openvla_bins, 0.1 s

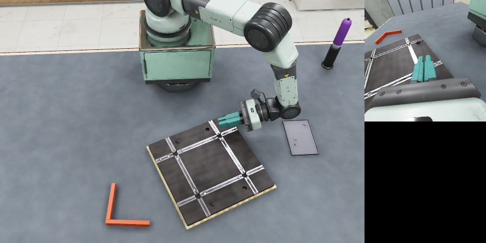R 138 4 1235, -95 26 18, -11 -81 58, 6. Camera 1071, 0 -58 -81

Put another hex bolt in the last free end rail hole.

125 129 130 127 119 123 18
